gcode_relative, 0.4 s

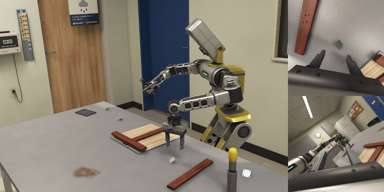R 440 -69 1007, 0 98 20, 86 10 -49, 60. L 428 458 849, 0 -1 -100, 76 -64 0, 67. Base. Camera 739 1806 1529, -12 -95 -29, -99 14 -5

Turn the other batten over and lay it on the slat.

T2 G91 G1 X-23.5 Y84.2 Z3.8 A-0.1 B-0.4 C-6.4 S70.9
